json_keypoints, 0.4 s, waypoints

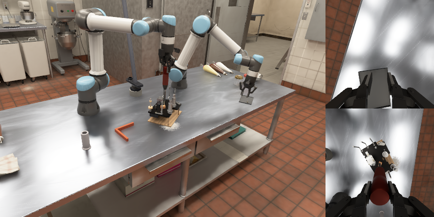R 419 -41 344, 0 -1 -100, 100 1 0, 37. L 599 612 83, -6 -12 -99, -93 -34 10, 34. Camera 1461 -911 775, -68 56 -46, 62 79 4
{"right": {"points": [418.8, -39.2, 464.1, 390.5, -40.9, 344.1, 447.4, -40.4, 344.2]}, "left": {"points": [606.6, 626.5, 201.5, 573.6, 603.0, 85.3, 624.1, 621.4, 79.8]}}

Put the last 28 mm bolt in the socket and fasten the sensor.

{"right": {"points": [418.6, -38.8, 465.5, 408.7, -40.6, 345.5, 429.1, -40.4, 345.5]}, "left": {"points": [608.0, 659.1, 194.9, 583.7, 646.2, 75.0, 631.2, 671.9, 74.8]}}
